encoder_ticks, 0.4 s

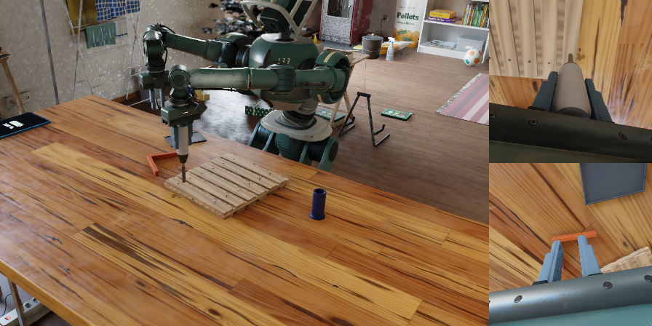R joints 116 69 -105 117 -77 94 -14, 386 -301 944, 0 1 -100, -88 47 1, 23. L joints 103 -3 -99 46 -75 92 -56, 568 -13 943, 1 1 -100, 97 -25 0, 37. Torso joints 295. Base. Camera 1589 964 1592, -72 -52 -45, -59 80 2
3370,2828,858,3376,1177,3122,1884,23,3217,2016,921,2575,1192,3094,1405,37,295,0,0,2048

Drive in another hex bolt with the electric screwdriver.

3369,2829,858,3377,1176,3122,1884,23,3221,2130,917,2644,1181,3096,1360,0,295,0,0,2048
